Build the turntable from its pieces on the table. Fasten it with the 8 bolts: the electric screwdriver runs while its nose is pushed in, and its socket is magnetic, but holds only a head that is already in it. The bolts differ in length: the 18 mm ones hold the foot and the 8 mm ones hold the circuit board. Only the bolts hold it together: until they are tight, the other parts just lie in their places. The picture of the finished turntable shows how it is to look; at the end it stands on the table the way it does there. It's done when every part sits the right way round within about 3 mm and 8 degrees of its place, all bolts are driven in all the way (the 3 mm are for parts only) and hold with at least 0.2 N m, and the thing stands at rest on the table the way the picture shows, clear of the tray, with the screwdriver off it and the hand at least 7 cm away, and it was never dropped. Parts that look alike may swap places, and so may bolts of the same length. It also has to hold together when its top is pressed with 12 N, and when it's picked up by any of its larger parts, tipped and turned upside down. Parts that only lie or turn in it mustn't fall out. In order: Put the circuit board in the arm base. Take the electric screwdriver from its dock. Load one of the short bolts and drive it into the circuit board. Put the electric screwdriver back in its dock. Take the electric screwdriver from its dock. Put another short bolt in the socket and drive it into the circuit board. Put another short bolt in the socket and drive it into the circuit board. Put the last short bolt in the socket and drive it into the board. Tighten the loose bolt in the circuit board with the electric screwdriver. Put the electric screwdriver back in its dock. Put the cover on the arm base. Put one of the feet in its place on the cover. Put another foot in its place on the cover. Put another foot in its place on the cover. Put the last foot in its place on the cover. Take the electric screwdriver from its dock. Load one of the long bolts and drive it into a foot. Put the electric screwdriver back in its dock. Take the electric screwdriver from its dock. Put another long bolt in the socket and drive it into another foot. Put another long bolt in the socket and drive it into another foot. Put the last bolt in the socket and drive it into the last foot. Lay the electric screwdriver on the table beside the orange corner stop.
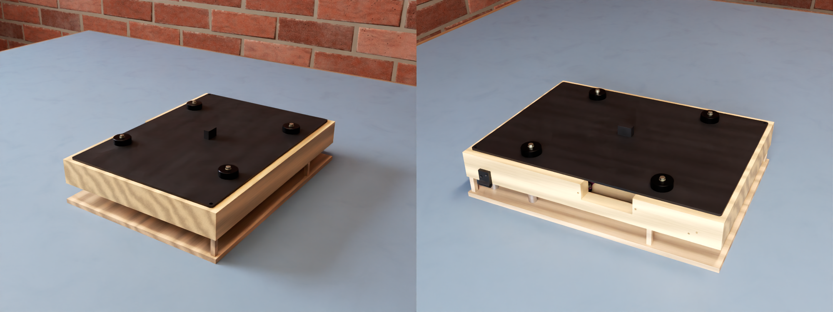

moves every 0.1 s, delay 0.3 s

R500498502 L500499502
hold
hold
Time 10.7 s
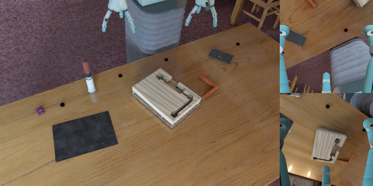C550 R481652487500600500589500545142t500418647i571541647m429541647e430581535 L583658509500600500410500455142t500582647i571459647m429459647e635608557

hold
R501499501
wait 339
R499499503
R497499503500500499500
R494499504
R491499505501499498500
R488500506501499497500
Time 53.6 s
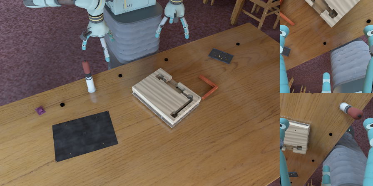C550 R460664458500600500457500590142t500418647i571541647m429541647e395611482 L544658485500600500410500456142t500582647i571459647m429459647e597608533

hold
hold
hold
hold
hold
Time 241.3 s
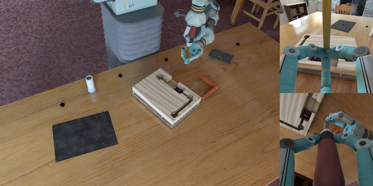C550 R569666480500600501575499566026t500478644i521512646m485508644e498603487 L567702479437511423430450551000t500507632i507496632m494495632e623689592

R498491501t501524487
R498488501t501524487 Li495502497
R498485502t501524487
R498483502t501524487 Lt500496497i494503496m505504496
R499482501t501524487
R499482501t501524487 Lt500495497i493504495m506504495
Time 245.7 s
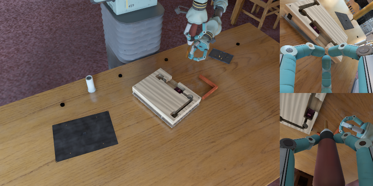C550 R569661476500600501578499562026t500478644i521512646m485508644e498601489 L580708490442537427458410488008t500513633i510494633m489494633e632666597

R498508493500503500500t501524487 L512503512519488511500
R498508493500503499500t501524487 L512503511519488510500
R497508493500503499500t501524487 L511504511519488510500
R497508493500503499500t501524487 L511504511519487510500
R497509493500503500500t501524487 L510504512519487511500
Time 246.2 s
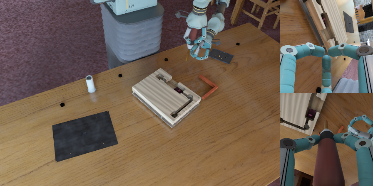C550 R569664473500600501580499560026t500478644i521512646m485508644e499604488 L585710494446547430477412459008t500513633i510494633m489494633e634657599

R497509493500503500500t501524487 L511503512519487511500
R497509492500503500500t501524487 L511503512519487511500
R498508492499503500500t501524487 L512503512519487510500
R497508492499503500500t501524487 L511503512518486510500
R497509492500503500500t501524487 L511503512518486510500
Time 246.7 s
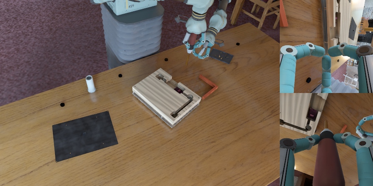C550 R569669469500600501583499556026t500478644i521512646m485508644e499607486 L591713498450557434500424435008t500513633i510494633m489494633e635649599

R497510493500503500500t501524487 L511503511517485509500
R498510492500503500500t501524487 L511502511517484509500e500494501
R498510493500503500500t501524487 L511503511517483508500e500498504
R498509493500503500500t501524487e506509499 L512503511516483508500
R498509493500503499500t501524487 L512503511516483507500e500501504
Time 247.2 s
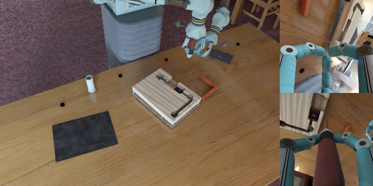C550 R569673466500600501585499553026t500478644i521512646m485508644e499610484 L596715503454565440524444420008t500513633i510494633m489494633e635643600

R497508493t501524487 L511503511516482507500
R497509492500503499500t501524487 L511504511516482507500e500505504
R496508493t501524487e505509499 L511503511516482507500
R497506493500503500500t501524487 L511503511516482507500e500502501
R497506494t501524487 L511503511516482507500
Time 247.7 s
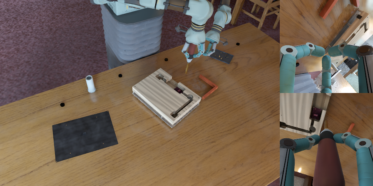C550 R569678462501600501587499549026t500478644i521512646m485508644e500613483 L602717507460574446548467419009t500513633i510494633m489494633e635641602

R497507494499503500500t501524487 L511504512516481507500
R497506494t501524487 L511504511515481507500e500503501
R497506494499503500500t501524487e505508498 L511503511514481506500
R497506494500502500500t501524487 L511503512514480506500e500501500
R498506495500502500500t501524487e506507499 L511502512514480505500
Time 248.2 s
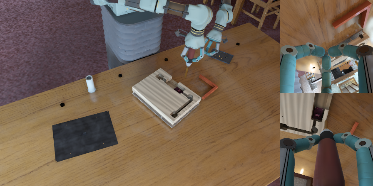C550 R569682459501600501589499546026t500478644i521512646m485508644e500616483 L607720512465581453570490430009t500513633i510494633m489494633e635641604

R498506495500502500500t501524487 L511505512513479504500e500501500
R497506496500502500500t501524487 L511504512513479503500e500504501
R497505496500502500500t501524487e505509500 L511504511512479503500
R497506496500502500500t501524487 L511504511512478503500e500504500
R498503495500502499500t501524487e506506501 L511503511512478503500
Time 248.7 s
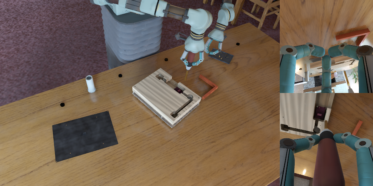C550 R569685456501600500590499543026t500478644i521512646m485508644e501619482 L613722517470587460587508452009t500513633i510494633m489494633e635640605

R498505495500502499500t501524487 L511506512513478503500e500503497
R498504497500502500500t501524487e506507502 L512504512513478503500
R498503497t501524487 L512504512512478502500e500501495
R497503497500502500500t501524487e506506501 L511503511511478502500
R497504497t501524487 L511504511511478502500e500503496
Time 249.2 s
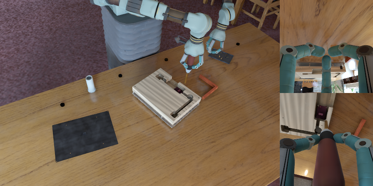C550 R568688454501600501591499541026t500478644i521512646m485508644e502622482 L618724521477592468597518482009t500513633i510494633m489494633e635641606

R496503497t501524487e505506501 L511503511511478502500
R497502498t501524487 L511504510510478501500e501506497
R497503499500501500500t501524487 L511504511510477500500
R498503499t501524487 L511504511509477499500
R498504500t501524487 L511505512509476498500
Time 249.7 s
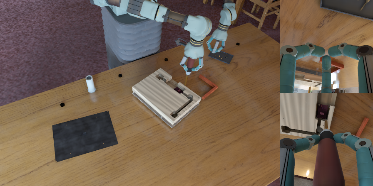C550 R568690452501600501592499539026t500478644i521512646m485508644e502624482 L623727526482596477596522516009t500513633i510494633m489494633e635640605

R498503500500501500500t501524487 L511504511508476498500
R497502501t501524487 L511504511508476498500
R497502501t501524487 L511504511508477498500
R497502502t501524487 L511504511508477498500
R497501502t501524487 L511504511508477498500
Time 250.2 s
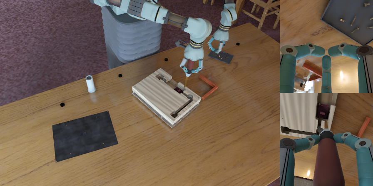C550 R569692451501600501592499538026t500478644i521512646m485508644e503625482 L629729531490598484586517549009t500513633i510494633m489494633e635641605

R497501502t501524487 L511504511508477498500
R497501501t501524487 L511504510507479497500
R497501501t501524487 L509503509506481498500
R497501501t501524487 L507502508505484498500
R497500501t501524487 L505501507505487499500
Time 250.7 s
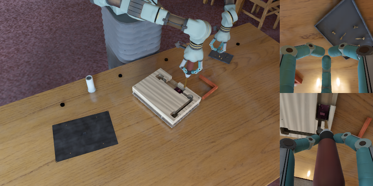C550 R568694451501600501593499538026t500478644i521512646m485508644e503626481 L634732535496600493566508575009t500513633i510494633m489494633e635642604

R497500502t501524487 L504500505504490499500
Rt501524487 L502499504503492499500
Rt501524487 L501499503
Rt501524487i467476473
Rt501524487
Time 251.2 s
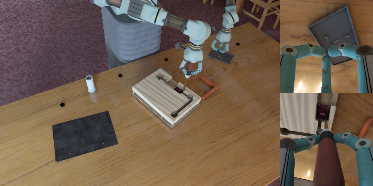C550 R568695451501600501593499538026t500478644i521512646m485508644e503627481 L637733538499600500549501587009t500513633i510494633m489494633e635642602

R498498501t501524487 L499498501
Rt501524487
Rt501524487
Rt501524487
Rt501524487
Rt501524487
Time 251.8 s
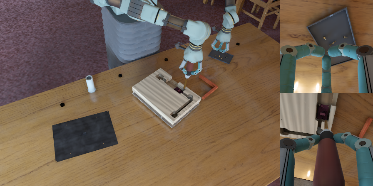C550 R568695451501600501593499538026t500478644i521512646m485508644e503627481 L637733539499600501547500588009t500513633i510494633m489494633e635642602

Rt501524487
Rt501524487
Rt501524487
Rt501524487
Rt501524487
Rt501524487
Rt501524487
Rt501524487
Rt501524487m520488487
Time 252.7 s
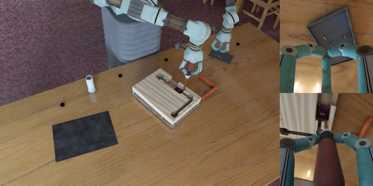C550 R568695451501600501593499538026t500478644i521512646m485508644e503627481 L638733539499600500547500588009t500513633i510494633m489494633e635642602

Rt501524487
Rt501524487
Rt501524487
Rt501524487
Rt501524487
Rt501524487
Rt501524487
Rt501524487
Rt501524487
Rt501524487
Rt501524487
Rt501524487
Rt501524487m520489487
Rt501524487
Rt501524487
Rt501524487
Rt501524487
R497499502t501524487
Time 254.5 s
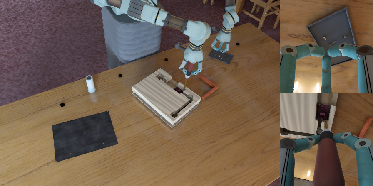C550 R568695451501600501593499538026t500478645i521512646m485508644e503627481 L638733539499600500547500588009t500513633i510494633m489494633e635642602

R496502502t501524487
R496504502t501524487
R496505502t501524487
R497505502t501524487
R497505502t501524487
R498506502500500499500t501524487
R498505501t501524487
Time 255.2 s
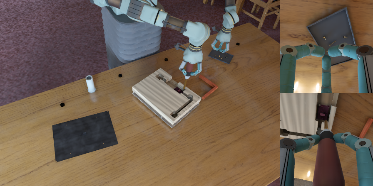C550 R568697451501600501593499538026t500478645i521512646m485508644e502627480 L638733539499600500547500588009t500513633i510494633m489494633e635642602

R498504501t501524487
R498503501t501524487
R498503501t501524487
R498503501t501524487
R499502501t501524487
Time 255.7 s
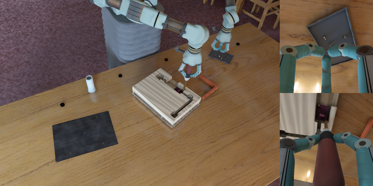C550 R568700451501600501593498538026t500478645i521512646m485508644e502629480 L638733539499600500547500588009t500513633i510494633m489494633e635642602

R499502501t501524487
R498502501t501524487
R498502501t501524487
R497497501t501524487
Rt501524487
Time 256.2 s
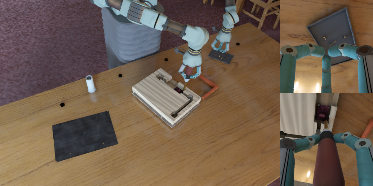C550 R568702451501600501593498538026t500478645i521512646m485508644e503631480 L637733539499600500547500588009t500513633i510494633m489494633e635642602

R498497501t501524487i468477474m519488487
Rt501524487i468477473
Rt501524487i467476473
Rt501524487
Rt501524487
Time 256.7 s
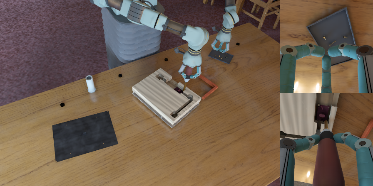C550 R568702451501600501593498538026t500478645i521512646m485508644e503631480 L638733539499600500547500588009t500513633i510494633m489494633e635642602

Rt501524487
Rt501524487
Rt501524487
Rt501524487
Rt501524487
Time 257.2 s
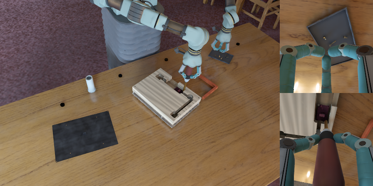C550 R568702451501600501593498538026t500478645i521511646m485508644e503631480 L637733539499600500547500588009t500513633i510494633m489494633e635642602

Rt501524487
Rt501524487
Rt501524487
Rt501524487
Rt501524487
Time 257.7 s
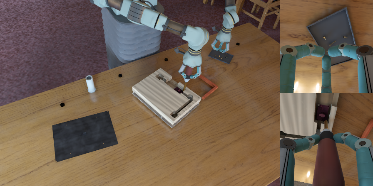C550 R569702451501600501593498538026t500478645i521511646m485508644e503631480 L638733539499600500547500588009t500513633i510494633m489494633e635642602

Rt501524487
Rt501524487
Rt501524487
Rt501524487
Rt501524487m520489487
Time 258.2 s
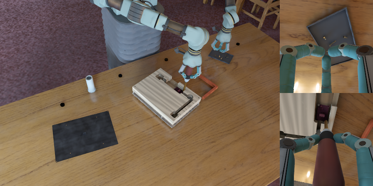C550 R569702451501600501593498538026t500478645i521511646m485508644e503631480 L638733539499600500547500588009t500513633i510494633m489494633e635642602

Rt501524487
Rt501524487
Rt501524487
Rt501524487i468477473
Rt501524487
Rt501524487
Rt501524487
Rt501524487
Rt501524487
Rt501524487
Rt501524487
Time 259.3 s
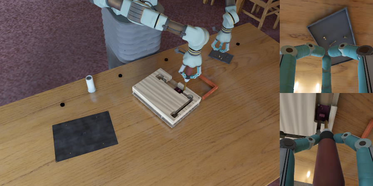C550 R569702451501600501593498538026t500478645i521511646m485508644e503631480 L638733539499600500547500588009t500513633i510494633m489494633e635642602

R497498501t501524487
Rt501524487
R497499501t501524487
R497499501t501524487
R497500501t501524487
Rt501524487
Rt501524487
R498499501t501524487
R498499502t501524487
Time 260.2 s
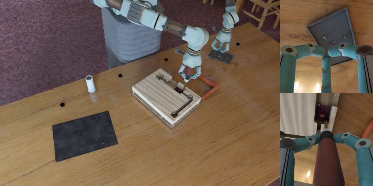C550 R568702451501600501593498538026t500478645i521512646m485508644e503631480 L638733539499600500547500588009t500513633i510494633m489494633e635642602

R498500502t501524487
Rt501524487
Rt501524487
Rt501524487i468477474
Rt501524487
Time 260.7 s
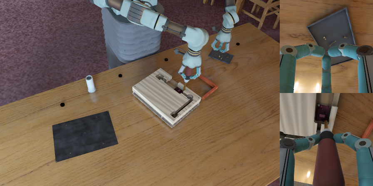C550 R568703451501600501593498538026t500478645i521511646m485508644e503631480 L637733539499600500547500588009t500513633i510494633m489494633e635642602

R498499501t501524487
Rt501524487
Rt501524487
Rt501524487
Rt501524487
Rt501524487
Rt501524487
Rt501524487
Rt501524487
Rt501524487
Rt501524487
Rt501524487m519488487
Rt501524487
Rt501524487
Rt501524487
Rt501524487i468476473
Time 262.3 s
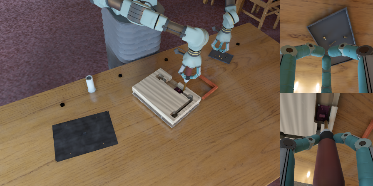C550 R568703451501600501593499538026t500478645i521512646m485508644e503632480 L637733539499600500547500588009t500513633i510494633m489494633e635642602

Rt501524487
Rt501524487
Rt501524487i468477474
Rt501524487
Rt501524487
Rt501524487
Rt501524487
Rt501524487
Rt501524487
Rt501524487
Rt501524487
Rt501524487m520489487
Rt501524487
Rt501524487i468476474
Rt501524487
Rt501524487
Rt501524487i468477474
R498499502t501524487
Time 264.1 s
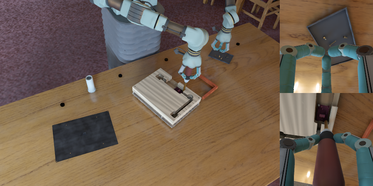C550 R568703451501600501593498538026t500478645i521511646m485508644e503632480 L637733539499600500547500588009t500513633i510494633m489494633e635642602

Rt501524487
R498498502t501524487
R498498502t501524487
Rt501524487
Rt501524487
R498498501t501524487
R498499501t501524487
Rt501524487
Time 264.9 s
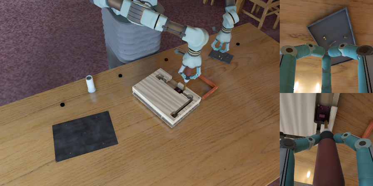C550 R568703451501600501593499538026t500478645i521511646m485508644e503631480 L638733539499600500547500588009t500513633i510494633m489494633e635642602

Rt501524487
Rt501524487
Rt501524487
Rt501524487
Rt501524487
Rt501524487
Rt501524487
Rt501524487
Rt501524487
Rt501524487m519488487
Rt501524487
Rt501524487
Rt501524487
Rt501524487
Rt501524487
Rt501524487
Rt501524487
Rt501524487
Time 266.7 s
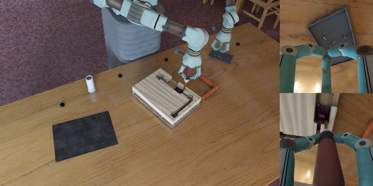C550 R568703451501600501593499538026t500478645i521511646m485508644e503632480 L637733539499600500547500588009t500513633i510494633m489494633e635642602

Rt501524487
Rt501524487
Rt501524487
Rt501524487
Rt501524487
Rt501524487
Rt501524487
Rt501524487
Rt501524487
Rt501524487i468476474
Rt501524487
Rt501524487
Rt501523487
Rt501523487
Rt501524487
Rt501524487
Rt501524487m520489487
R497501501t501524487
R497504501t501524487
R497507501t501524487i468477474
R498509502t501524487i468477475
R498508502t501524487
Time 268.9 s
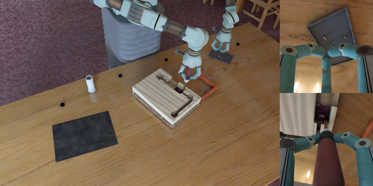C550 R568703451501600501593498538026t500478645i521511646m485508644e503632480 L637733539499600500547500588009t500513633i510494633m489494633e635642602

R498508502t502524487
R498509501t502524487m519489487
R498511501t502523487
Rt502523488i469477476
R498511502i468482478m525486482
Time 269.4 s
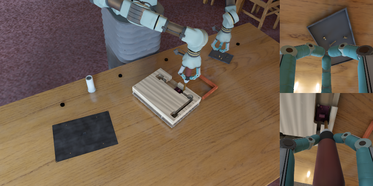C550 R568704451502600501593498538026t500478644i521511646m485508644e503632480 L637733539499600500547500588009t500513633i510494633m489494633e635642602

R498512502
hold
hold
hold
R498512501
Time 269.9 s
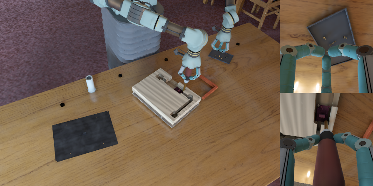C550 R568704451502600501593498538026t500478644i521512646m485508643e503633480 L637733539499600500547500588009t500513633i510494633m489494633e635642602

hold
hold
R498512502
hold
hold
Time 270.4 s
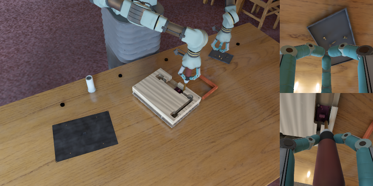C550 R568705451501600501593498538026t500478644i520512646m485508643e503633480 L637733539499600500547500588009t500513633i510494633m489494633e635642602

hold
hold
hold
R498512501
hold
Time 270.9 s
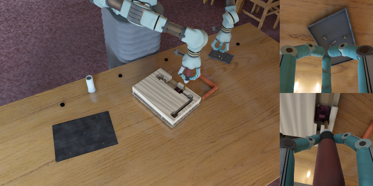C550 R568705451501600501593498538026t500478644i520512646m485508643e503633480 L637733539499600500547500588009t500513633i510494633m489494633e635642602

hold
hold
R498512502
hold
hold
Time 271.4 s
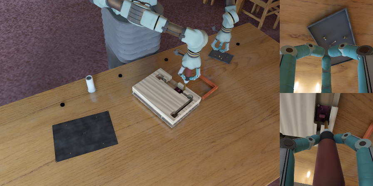C550 R568705451501600501593498538026t500478644i520512646m485508643e503634480 L637733539499600500547500588009t500513633i510494633m489494633e635642602

hold
hold
hold
hold
R498512502
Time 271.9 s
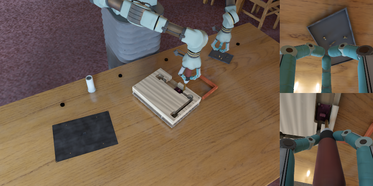C550 R568705451502600500592498538026t500478644i523510645m487510643e503633480 L637733539499600500547500588009t500513633i510494633m489494633e635642602

hold
hold
hold
hold
R498513503
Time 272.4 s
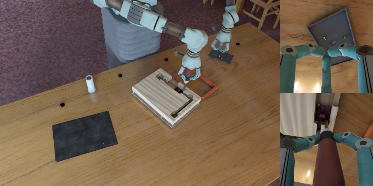C550 R568705451502600500593498538026t500478644i522511645m486509643e503633480 L637733539499600500547500588009t500513633i510494633m489494633e635642602

hold
hold
hold
hold
Re502515500
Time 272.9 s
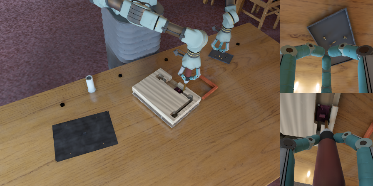C550 R568705451502600500593498538026t500478644i522511645m486509643e503634480 L637733539499600500547500588009t500513633i510494633m489494633e635642602

Le500500499
hold
hold
hold
hold
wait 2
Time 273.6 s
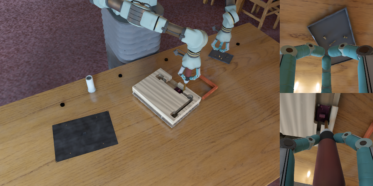C550 R568705451502600500593498538026t500478644i522511645m486509643e503634480 L637733539499600500547500588009t500513633i510494633m489494633e635642602

hold
hold
hold
hold
hold
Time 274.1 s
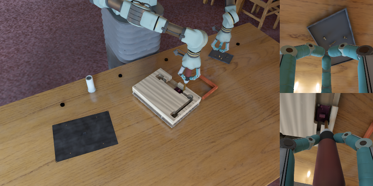C550 R568705451502600500593498538026t500478644i522511645m486509643e503634480 L637733539499600500547500588009t500513633i510494633m489494633e635642602

hold
hold
hold
hold
hold
